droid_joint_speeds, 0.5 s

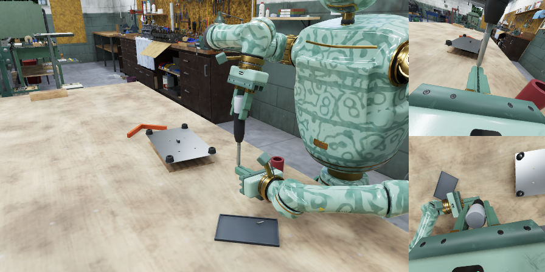R joints 113 13 -87 100 123 -113 123, 501 1 998, 26 0 -96, 0 -100 0, 31. L joints 44 31 -51 85 145 -60 105, 498 11 826, 0 -99 -10, -100 0 0, 2. Torso joints 239. Base. Camera 958 655 1251, -44 -82 -37, -88 48 -2

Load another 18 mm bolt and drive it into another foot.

[-0.02, 0.00, -0.01, 0.01, -0.03, 0.01, 0.00, 1.00, 0.00, 0.00, 0.00, 0.00, 0.00, 0.00, 0.00, 0.97, 0.000, 0.000, 0.000, 0.000]
